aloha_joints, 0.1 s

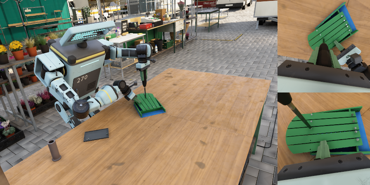R joints 80 8 -75 100 -142 68 24, 458 142 807, 31 54 -79, 87 -50 0, 0. L joints 104 46 -62 114 -92 110 65, 464 224 963, -1 0 -100, 0 -100 0, 32. Torso joints 387. Base. Camera 1285 -902 1484, -56 72 -41, 81 58 -9
[1.813, 0.804, -1.088, 1.982, -1.612, 1.914, 1.135, 0.29, 1.396, 0.136, -1.311, 1.751, -2.473, 1.185, 0.420, 0.00, 0.387, 0.000, 0.000, 0.000]

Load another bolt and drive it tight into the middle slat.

[1.812, 0.805, -1.087, 1.979, -1.616, 1.912, 1.130, 0.00, 1.395, 0.135, -1.313, 1.746, -2.472, 1.184, 0.419, 0.00, 0.387, 0.000, 0.000, 0.000]
